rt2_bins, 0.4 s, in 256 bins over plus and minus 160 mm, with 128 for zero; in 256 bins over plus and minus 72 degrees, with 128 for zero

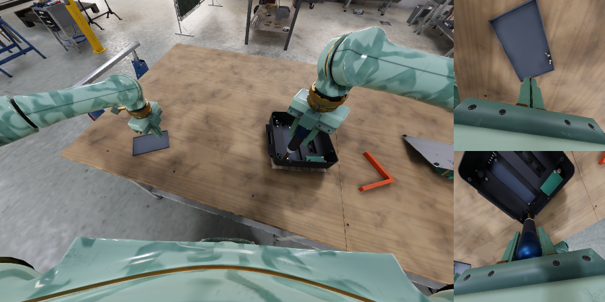R 432 -190 195, 0 0 -100, -61 -79 0, 35. L 524 291 64, 5 -5 -100, 97 -26 6, 2. Base. Head 3 58. Camera 160 4 537, 53 2 -85, 5 -100 0

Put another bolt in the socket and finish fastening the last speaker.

0 128 128 128 128 128 128 196 125 58 137 117 104 82 255 128 128 128 128 128
